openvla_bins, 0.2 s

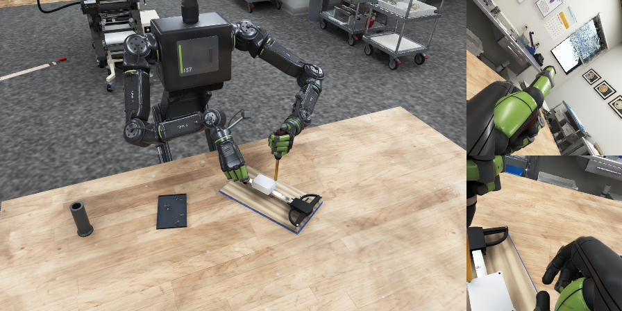R 45 75 1220, 41 75 52, 14 51 -85, 2, tips 17 35 107, 18 59 108, 6 43 74, -10 40 66, -21 39 60. L 90 -52 1126, -92 15 -35, -38 -52 77, 0, tips 66 -95 79, 21 -41 78, 5 -35 71, -11 -35 71, -29 -49 77. Base. Camera 907, 1 -79 -62

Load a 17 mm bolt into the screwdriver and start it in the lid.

128 128 128 128 128 128 3 128 128 128 128 128 128 128 128 128 128 128 128 128 128 128 128 129 130 128 128 128 0 128 128 128 128 128 128 128 128 128 128 128 128 128 128 128 128 128 128
